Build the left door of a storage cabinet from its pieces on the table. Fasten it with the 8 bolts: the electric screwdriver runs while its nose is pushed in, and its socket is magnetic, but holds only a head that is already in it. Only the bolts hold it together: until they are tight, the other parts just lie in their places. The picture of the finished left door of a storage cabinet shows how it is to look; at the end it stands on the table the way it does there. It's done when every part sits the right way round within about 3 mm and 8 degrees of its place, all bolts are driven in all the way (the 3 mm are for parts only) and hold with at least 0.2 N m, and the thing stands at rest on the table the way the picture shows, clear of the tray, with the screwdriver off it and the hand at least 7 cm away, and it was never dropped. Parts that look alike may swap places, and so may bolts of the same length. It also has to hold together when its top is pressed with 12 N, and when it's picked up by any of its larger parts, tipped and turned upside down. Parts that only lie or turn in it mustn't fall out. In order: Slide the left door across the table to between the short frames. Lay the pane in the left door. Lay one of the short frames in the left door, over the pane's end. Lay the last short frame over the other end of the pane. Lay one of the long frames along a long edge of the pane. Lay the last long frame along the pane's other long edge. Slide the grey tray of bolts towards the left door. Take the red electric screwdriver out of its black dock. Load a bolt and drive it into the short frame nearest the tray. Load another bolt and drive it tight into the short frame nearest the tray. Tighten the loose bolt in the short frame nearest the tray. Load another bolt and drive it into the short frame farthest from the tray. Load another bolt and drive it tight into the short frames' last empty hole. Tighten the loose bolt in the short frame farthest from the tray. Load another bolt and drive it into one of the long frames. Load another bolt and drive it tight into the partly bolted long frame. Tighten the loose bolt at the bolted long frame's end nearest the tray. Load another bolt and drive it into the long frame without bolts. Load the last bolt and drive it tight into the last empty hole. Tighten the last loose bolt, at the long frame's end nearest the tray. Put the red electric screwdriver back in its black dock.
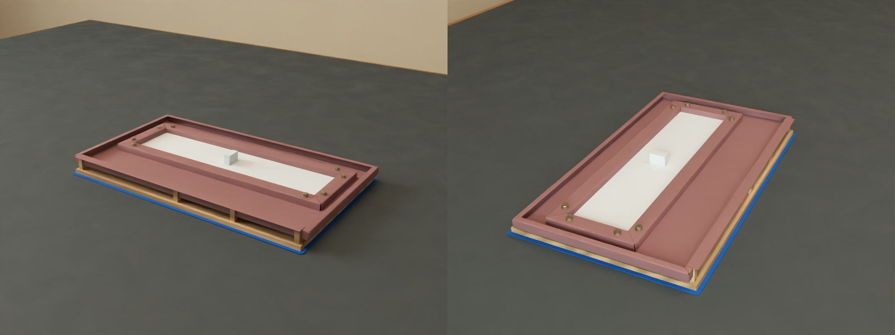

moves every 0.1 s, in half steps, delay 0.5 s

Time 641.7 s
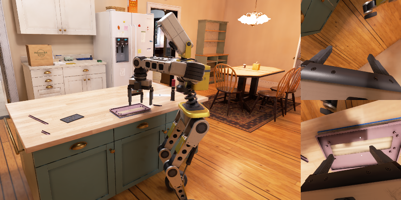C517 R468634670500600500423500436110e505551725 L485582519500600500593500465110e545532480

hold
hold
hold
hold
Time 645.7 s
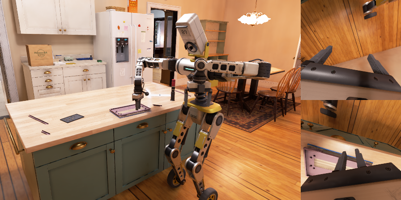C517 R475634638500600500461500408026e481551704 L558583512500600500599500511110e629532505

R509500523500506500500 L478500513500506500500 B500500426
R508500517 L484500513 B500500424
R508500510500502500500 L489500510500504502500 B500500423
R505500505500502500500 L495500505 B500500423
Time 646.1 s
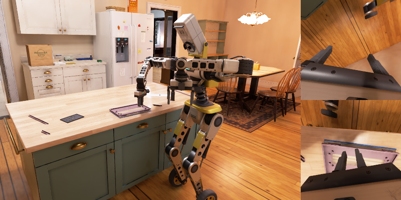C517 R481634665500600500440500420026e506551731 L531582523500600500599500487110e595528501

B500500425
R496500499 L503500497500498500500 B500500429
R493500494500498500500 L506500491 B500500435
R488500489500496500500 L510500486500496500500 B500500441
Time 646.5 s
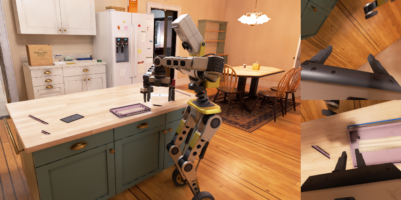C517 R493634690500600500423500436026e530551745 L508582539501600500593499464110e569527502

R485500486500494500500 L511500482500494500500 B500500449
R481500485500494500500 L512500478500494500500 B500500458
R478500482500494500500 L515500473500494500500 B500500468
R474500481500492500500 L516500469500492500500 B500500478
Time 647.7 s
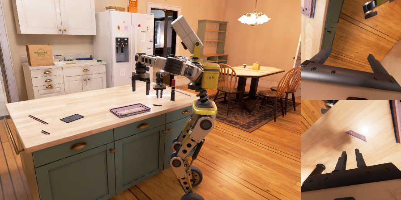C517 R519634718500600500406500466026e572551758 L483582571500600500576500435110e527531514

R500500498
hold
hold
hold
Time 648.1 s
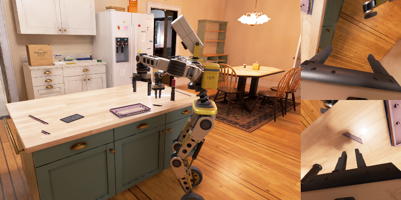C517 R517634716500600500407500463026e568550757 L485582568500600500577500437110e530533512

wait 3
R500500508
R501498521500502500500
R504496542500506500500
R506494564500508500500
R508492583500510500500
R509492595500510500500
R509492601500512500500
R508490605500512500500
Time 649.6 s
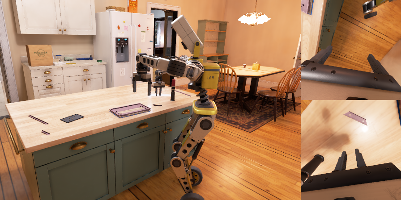C517 R518632735500600500404500470026e581550759 L485582568500600500577500437110e529533512

R509492603500512500500
R509492603502510500500
R510492598502510500500
R511492585500510500500
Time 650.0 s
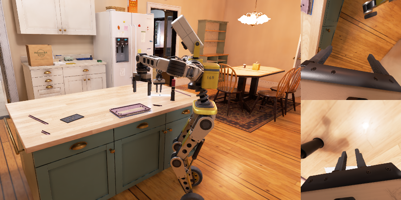C517 R520630758500600500402500480026e588550759 L485582568500600500577500437110e529533512

R506494564500508500500
R504496540
R501498519502502499500
R500500506
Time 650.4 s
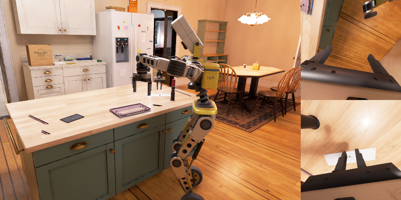C517 R522629781500600499401500488026e587550759 L485582568500600500577500437110e529533512

hold
hold
hold
hold
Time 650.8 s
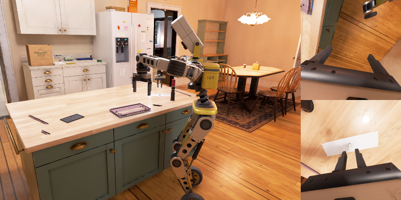C517 R524627795499600499400499494026e582550759 L485582568500600500577500437110e529533512

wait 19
R502508500
R502522500
R502546500
R503572503
R506582501
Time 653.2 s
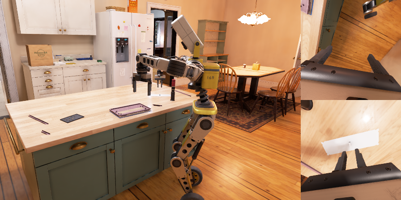C517 R524627796500600500400500494026e582550759 L485582568500600500577500437110e529533512

R502572500
R500550500
R500526498
R500510498
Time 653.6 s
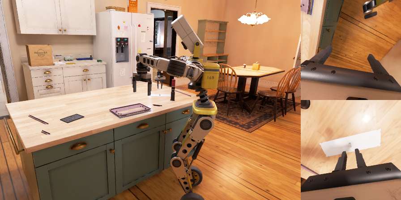C517 R524633796500600500400500494026e580552759 L485582568500600500577500437110e529533512

R500504500
hold
hold
R500500500500500500474
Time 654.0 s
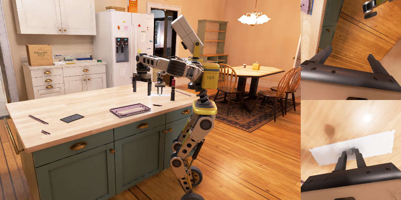C517 R525648796500600500400500494026e574557758 L485582568500600500577500437110e529533512

hold
hold
hold
hold
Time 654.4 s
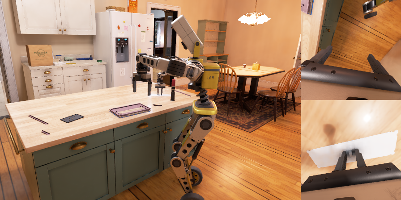C517 R525649796500600500400500494026e573557758 L485582568500600500577500437110e529533512

hold
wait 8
R500496500
R500490500
R499478498
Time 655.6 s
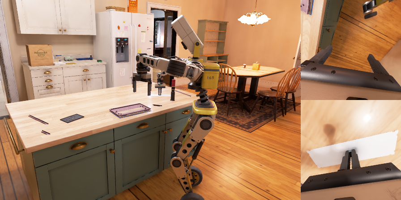C517 R525649796500600500400500494007e573557758 L485582568500600500577500437110e529533512

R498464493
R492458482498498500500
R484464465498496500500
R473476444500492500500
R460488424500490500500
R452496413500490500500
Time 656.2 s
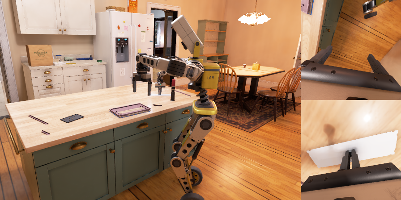C517 R525647796500600500400500494007e575556758 L485582568500600500577500437110e529533512

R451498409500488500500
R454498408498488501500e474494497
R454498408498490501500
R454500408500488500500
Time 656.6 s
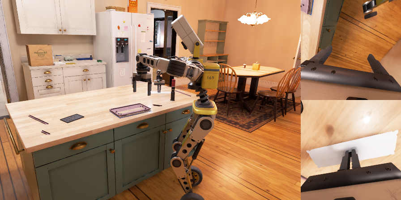C517 R521639788500600500400500491008e579553759 L485582568500600500577500437110e529533512

R454500408500488500500
R454498408500488500500
R453498409500488500500e444500486
R453500409500488500500
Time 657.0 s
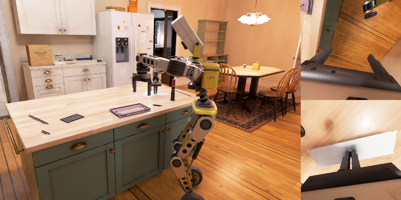C517 R511639768500600500402500482007e575552758 L485582568500600499577500437110e529532512

R454496408498490500500
R456498408498490500500
R453500409500488502500
R451502409500488502500
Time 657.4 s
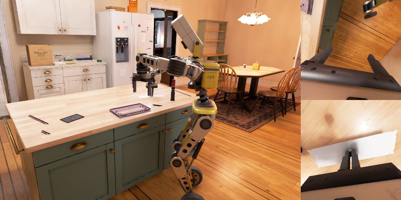C517 R501638748500600500404500474007e566553756 L485583568500600499577500437110e529532512

R452502407500488500500e429504455
R452500407500488500500
R451498409500488500500
R453498409500488502500
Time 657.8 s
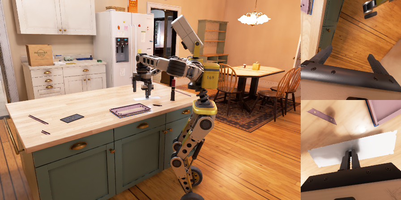C517 R490638727500600499406500466007e552554751 L485582568500600500577500437110e529533512

R453500409500490502500
R454500408500490500500
R453502403500488500500
R456502408500488502500
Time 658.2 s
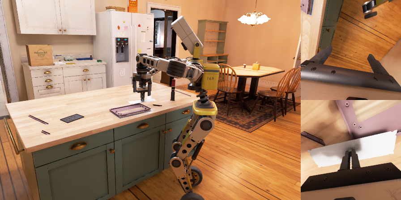C517 R480639707500600500410500457007e537556742 L485583568500600500577500437110e529534512

R462500422500490502500
R470496439500492502500
R479496460
R489500479500498500500
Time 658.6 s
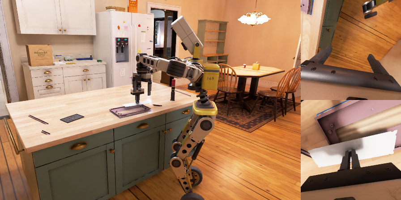C517 R469638687500600499414500450007e524558727 L485582568500600499577500437110e529534512

R496500491
hold
hold
hold
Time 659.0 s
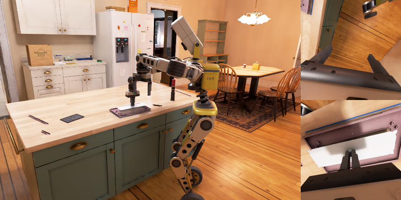C517 R461638669500600499418499443007e515561711 L485582568500600499577500437110e529534512

hold
hold
hold
hold
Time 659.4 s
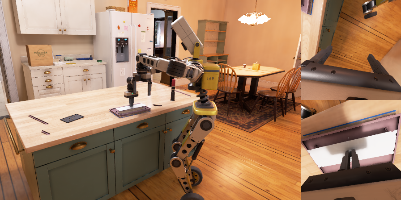C517 R459638666500600499418499442007e514561708 L485582568500600500577500437110e529534512

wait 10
R500502500497500497500
R498504501491500494500
R498506500486498490500
R500508500481498487500
R502510499479500484500
R502508500481500485500
R500508500486500490500
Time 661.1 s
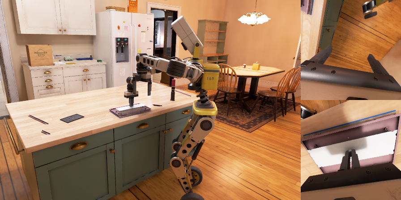C517 R459638666501600498418500442007e514561708 L485582568500600500577500437110e529534512

R500508500493500494500
R498508500497500497500
R498506500
hold
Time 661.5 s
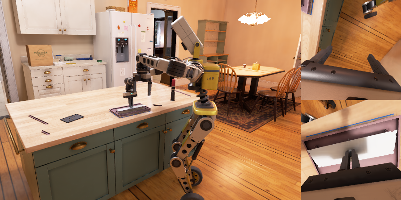C517 R459640666512598484419500442007e515565706 L485582568500600500577500437110e529534512

R497502503
R497504505503500503500
R499504504509500506500
R499504504514500510500
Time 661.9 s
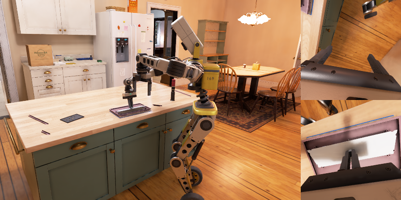C517 R459642666516596478419500442007e515568704 L485582568500600500577500437110e529534512

R495506503519500513500
R495508503523500516500
R497506503522500518500
R497504505517500515500
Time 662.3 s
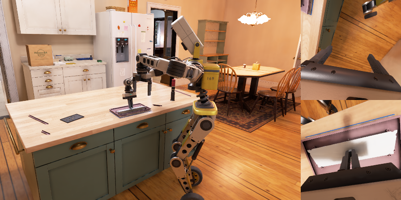C517 R459643666515597480419500442007e515568703 L485582568500600500577500437110e529534512

R497502505
R495502503
R497504503502500500500
R498504501
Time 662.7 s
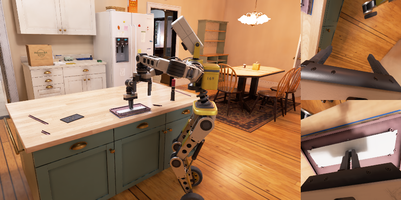C517 R459644666505600494419500442007e515566705 L485582568500600500577500437110e529534512

R498504501
R498504501
R498504501
hold
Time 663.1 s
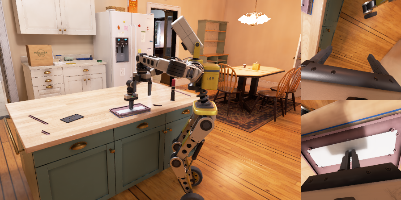C517 R459645666501600499419500442007e514565705 L485582568500600500577500437110e529534512

hold
hold
hold
hold
